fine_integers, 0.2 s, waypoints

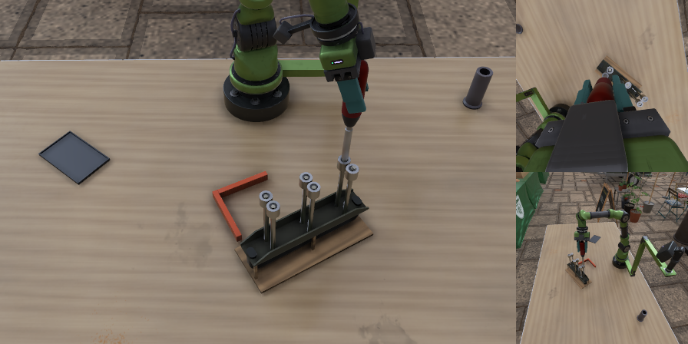R 382 175 364, 6 34 -94, 98 -19 0, 38. Camera 1025 34 956, -63 -2 -78, -1 100 -2
38224,17549,36433,-22329,-18372,-3945,3819

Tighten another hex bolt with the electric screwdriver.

38224,17549,36233,-22450,-18346,-3909,2881
